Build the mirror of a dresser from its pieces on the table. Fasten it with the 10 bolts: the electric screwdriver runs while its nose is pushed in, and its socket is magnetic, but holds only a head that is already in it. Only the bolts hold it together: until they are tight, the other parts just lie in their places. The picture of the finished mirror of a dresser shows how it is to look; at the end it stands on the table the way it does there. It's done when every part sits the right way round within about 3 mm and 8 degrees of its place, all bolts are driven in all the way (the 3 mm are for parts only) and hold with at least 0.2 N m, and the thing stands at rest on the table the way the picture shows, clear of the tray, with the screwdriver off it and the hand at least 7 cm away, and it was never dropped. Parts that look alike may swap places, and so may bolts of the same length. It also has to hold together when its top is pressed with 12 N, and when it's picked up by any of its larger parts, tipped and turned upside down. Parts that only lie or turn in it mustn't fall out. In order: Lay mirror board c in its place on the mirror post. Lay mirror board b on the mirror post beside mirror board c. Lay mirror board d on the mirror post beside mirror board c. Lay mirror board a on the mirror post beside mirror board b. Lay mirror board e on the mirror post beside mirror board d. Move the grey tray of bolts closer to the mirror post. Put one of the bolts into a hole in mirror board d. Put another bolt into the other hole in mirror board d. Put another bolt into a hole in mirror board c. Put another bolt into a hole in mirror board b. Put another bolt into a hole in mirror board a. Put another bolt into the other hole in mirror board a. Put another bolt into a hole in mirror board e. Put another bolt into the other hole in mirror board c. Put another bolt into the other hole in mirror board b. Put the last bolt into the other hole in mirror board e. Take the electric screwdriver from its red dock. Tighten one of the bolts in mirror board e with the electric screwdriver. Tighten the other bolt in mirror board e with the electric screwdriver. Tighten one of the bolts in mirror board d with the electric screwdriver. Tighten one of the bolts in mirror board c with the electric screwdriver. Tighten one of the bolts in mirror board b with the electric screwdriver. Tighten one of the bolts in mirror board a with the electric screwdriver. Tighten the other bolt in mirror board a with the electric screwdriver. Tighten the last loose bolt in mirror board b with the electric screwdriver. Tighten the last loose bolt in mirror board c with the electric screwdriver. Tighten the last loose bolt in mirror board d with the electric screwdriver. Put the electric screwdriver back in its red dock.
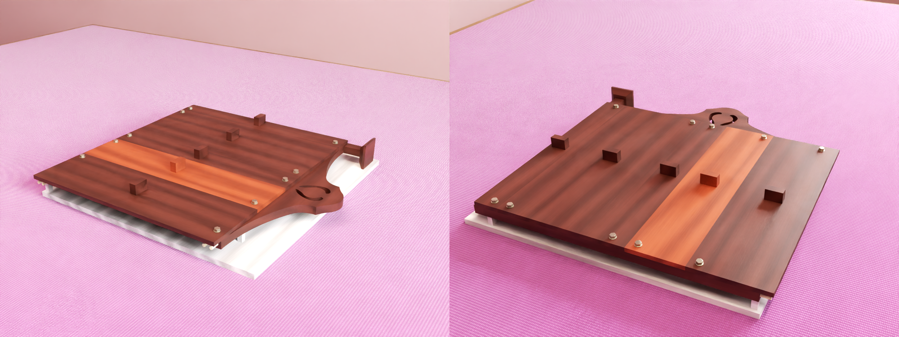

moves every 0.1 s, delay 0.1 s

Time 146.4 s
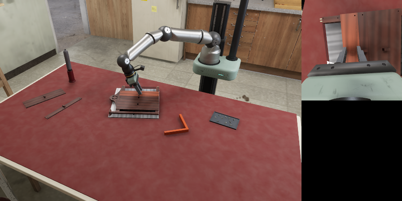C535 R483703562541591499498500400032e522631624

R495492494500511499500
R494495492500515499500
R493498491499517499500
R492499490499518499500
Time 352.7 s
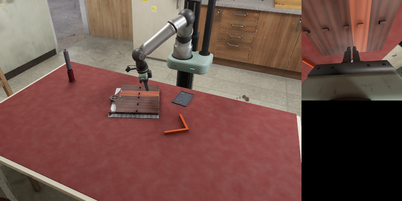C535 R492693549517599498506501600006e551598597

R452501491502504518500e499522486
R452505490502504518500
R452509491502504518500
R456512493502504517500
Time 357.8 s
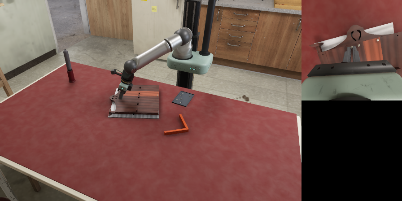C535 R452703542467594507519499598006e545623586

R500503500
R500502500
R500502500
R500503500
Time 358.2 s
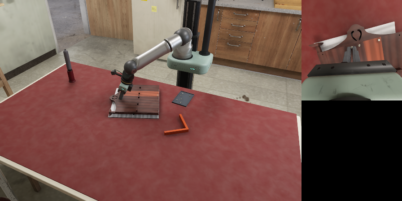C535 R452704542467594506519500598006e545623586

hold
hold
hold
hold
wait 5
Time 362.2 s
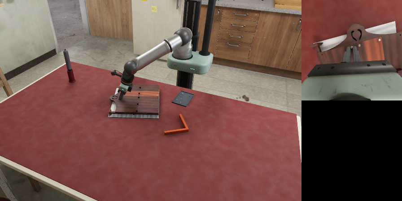C535 R452705542467594506519500598020e545623586

hold
R500498500
R500495500
R504491501499501499500
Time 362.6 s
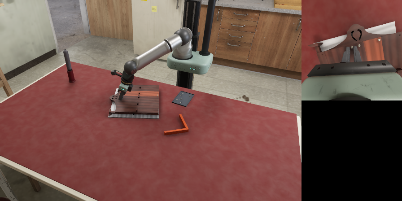C535 R452704542467594506519500598011e545623586

R510487502499501497500
R519485504499501493500
R529485506498502489500e508479507
R536485508496503486504
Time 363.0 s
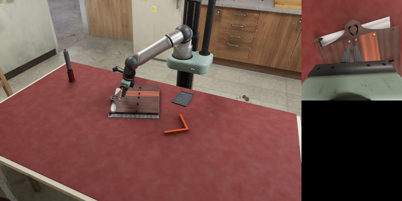C535 R458698543475597505521501598011e546617588

R542487509496504484500
R544491510496504483497
R546495510496504482500
R546498510495504482500e504479513
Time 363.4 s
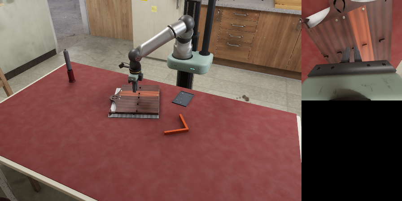C535 R477693547499600499526502596012e550605593

R546501509495504482500
R546503510495504482500
R545503510494503482500
R545502510494503482505
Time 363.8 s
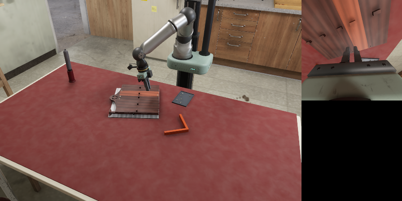C535 R498694551525596489533502594012e552596599

R546501511494504482500e500486511
R546502510493504483500
R546505508493504483497
R544508508493504483500
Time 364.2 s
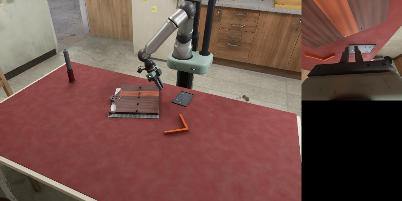C535 R518695555548585477539503592016e552589604

R544512508493503483500
R544515508493503484500e495506495
R541518508493503485500
R533518508494503487500
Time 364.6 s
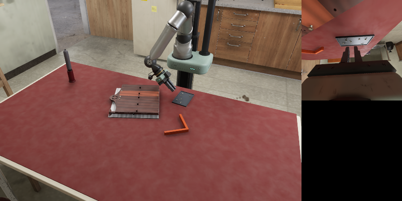C535 R538700559565568466544503590014e550589605

R523516506496502491500
R515514504497501494500
R508510503
R502506501
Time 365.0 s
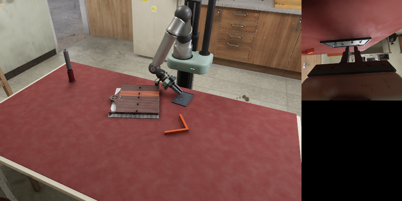C535 R547707561572556460547503588014e546594601

hold
R500501500
hold
hold
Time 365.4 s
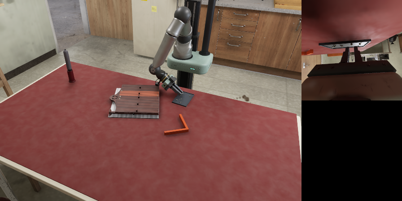C535 R548708561572556460547503588014e546595600

hold
hold
hold
hold
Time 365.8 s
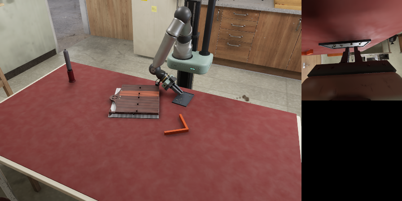C535 R548708561572557460547503588014e546595600

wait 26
R500501500
R500503501
R500504501
R500504500
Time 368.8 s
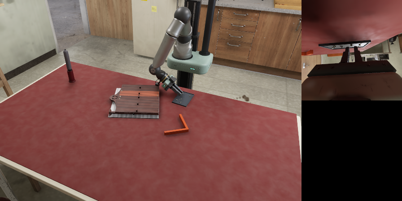C535 R548709561572557460547503588014e546596600

R500504500
R500503500
hold
hold
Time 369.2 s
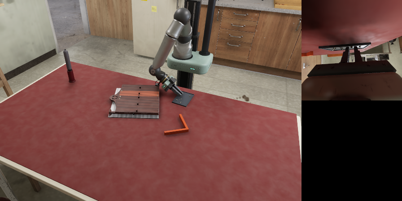C535 R548710561572557460547503588014e545597599

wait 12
R500501500500501499486
hold
R500500500500500500500
hold
hold
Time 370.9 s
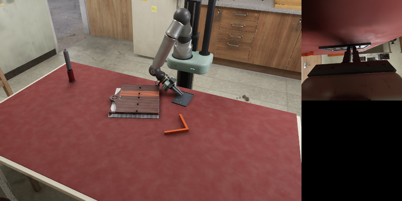C535 R548710561572556459548502588006e545597599

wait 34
R500498500501500501500
R500495500501500503500
R497491498502499505500
R492487496504498507500
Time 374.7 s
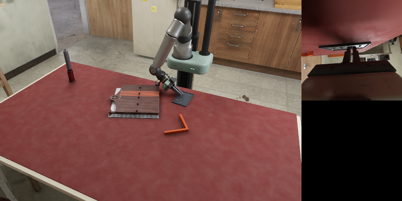C535 R548709561571558460548503588006e546595600

R484484492505497510500e516486509
R475482487505496512500
R467482484506494512500
R462483483506493513500
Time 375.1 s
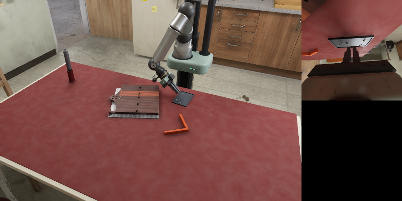C535 R541703558563570468543503590006e552590604

R460485482505492514500
R461488481504492514500
R462491481504492513500e502513489
R462492481504492514500
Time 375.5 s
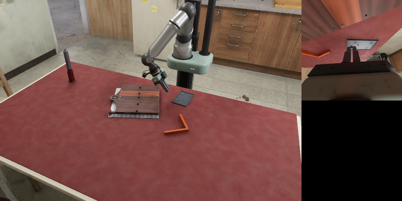C535 R523696550551584481531502595006e553591603

R462494480504492515500
R460496480503493515500
R460498480502493515500
R460497480502492515500
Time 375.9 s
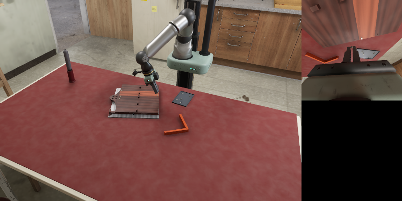C535 R506693542533594492519502598006e551598597

R459496479502492515500
R458496479501492515500
R459498480500492515500e491523490
R459499481500492515500
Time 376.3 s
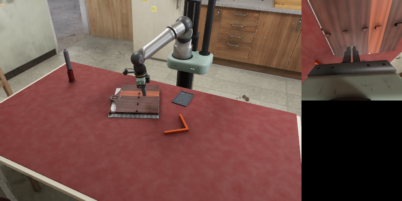C535 R487692533511599498506501600006e546608592

R460503481499491516500
R460506481499492515500
R461509482499492515500
R461512483498492515500
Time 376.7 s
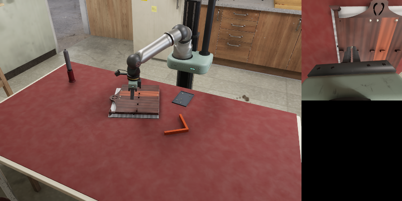C535 R472692525491600498494501600006e540619588

R466513485497493513500
R471515487498494510500
R480515491498496507500
R489514495499498504500
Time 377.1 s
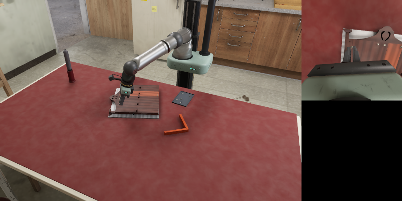C535 R454698518470595494482500598006e534629587

R496510497499499502500
R499507499
hold
R500501500
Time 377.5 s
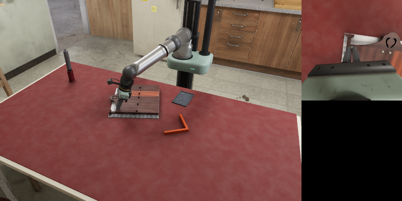C535 R451703516466594492480501598006e533633586

hold
hold
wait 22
R500501500
R501502500
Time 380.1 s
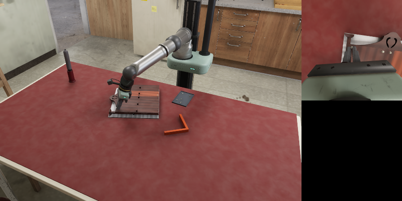C535 R451703516466594492480501598006e533633586

R501502500
R500502500
R500503500
R500502500
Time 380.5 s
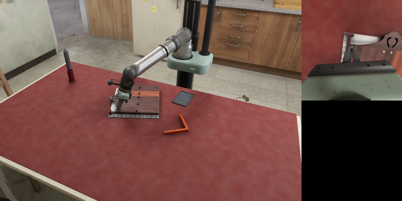C535 R451704516466594492480501598006e533633586

hold
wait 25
R500500500500500501514
R500500500500500501505
R500500500
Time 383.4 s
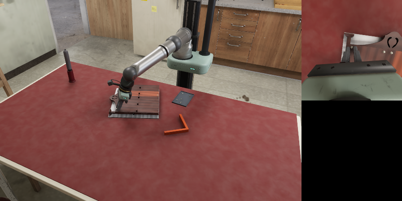C535 R451704516466594492480501598020e533633586

hold
R500499500
R500496500
R503492501501500499500
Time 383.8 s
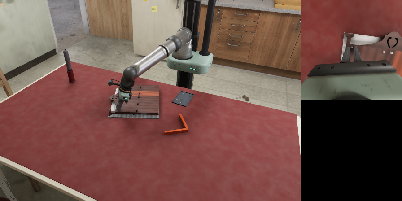C535 R451704516465593492480501598011e534633586

R507488503501499497500
R514486504501498494500
R523485506502497491500
R532486509503495488504e509481503
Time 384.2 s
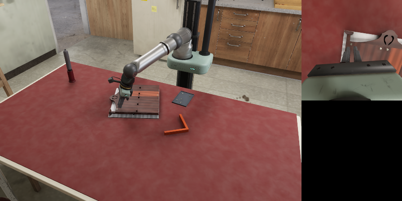C535 R455699518470595493479501598011e535629587

R537487513504495485500
R540490514505494484500
R541493512505494484497
R542496511505494484500
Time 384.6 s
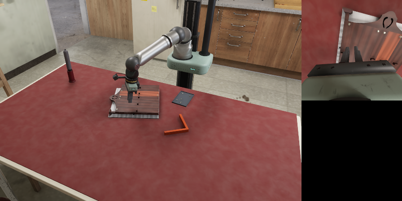C535 R471694522491600496471501596015e539619589

R541499512506494483500
R540501512506494484500
R540502512507494484500
R542502513507494484500e504500498
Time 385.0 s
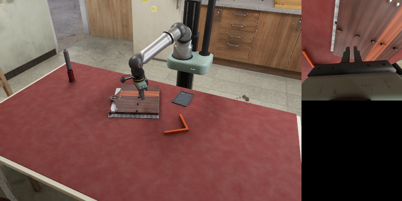C535 R489693527515599504462502593012e540615590

R540503513507495485504
R541503513508494485500
R540504513508494485500
R540505512508494485500
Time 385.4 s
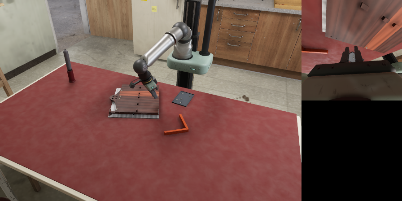C535 R508694533537591517454502589016e542614590

R541506513509494485500
R541508513509494486500
R540511512509494486503
R538514511509494486500e506520491
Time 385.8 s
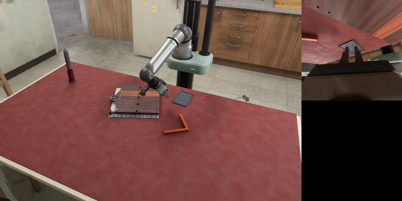C535 R527696538554578532447502585016e544617588

R536517510509495487495
R533516508508495489500
R524515507506496492500e498515495
R515514505504498495500
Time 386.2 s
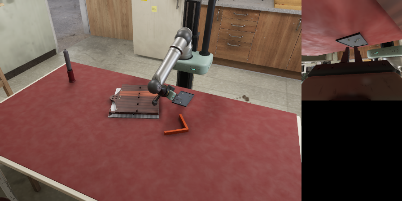C535 R542702542563563544441503581014e547626585

R506509502
R502505500501500499500
hold
R500501499
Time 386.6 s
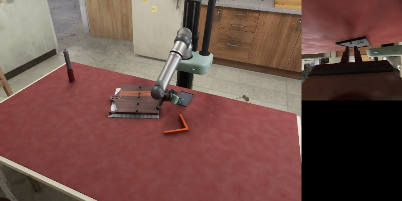C535 R548707544566556549439502579014e546629584

hold
hold
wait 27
R500501500
R500503500500501500500
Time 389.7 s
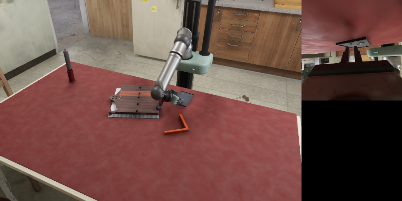C535 R548708544566556549439502579014e546630584

R500505500
R500506500500501500500
R501505500
R500503500
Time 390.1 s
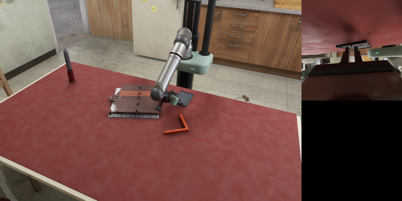C535 R548710544567556548440502580014e546631584

R500502500
hold
hold
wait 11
R500500500500500500486
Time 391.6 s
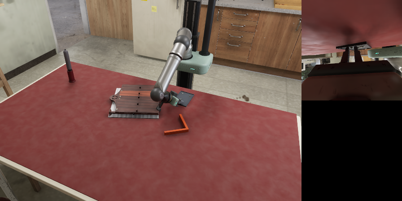C535 R548711544567556548440502580014e546631584

hold
hold
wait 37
R500497500499500501500
R500494500498500503500
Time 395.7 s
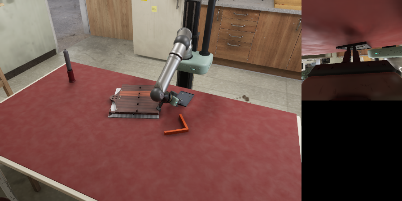C535 R548711544567556548440502580006e546631584

R498491499496499505500
R494488496494498508500
R490486492492497511500
R488485489490496512500
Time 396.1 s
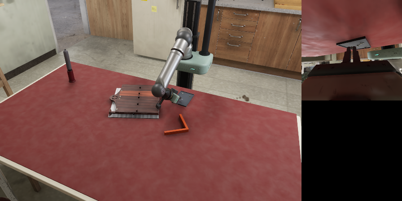C535 R546707543562564546439502579006e549624585

R484486487489495513500
R483488486488494513500
R482491486488493513500
R481493486488493513500
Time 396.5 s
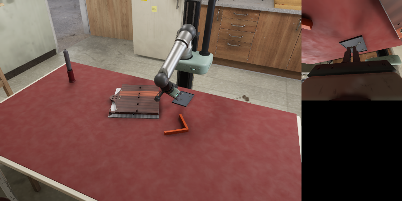C535 R540701538544581537433503574006e554615588

R481495485487494513500
R482496486487494512500
R482495485487494512500
R481495485487494512500
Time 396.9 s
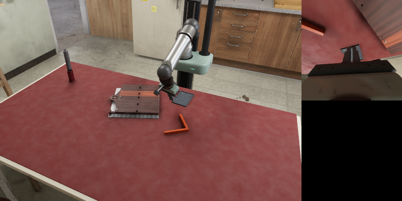C535 R531698531524594524425502566006e558609590

R481495486486493511500
R481495486486493511500
R481497486486494511500
R482499486485494510500
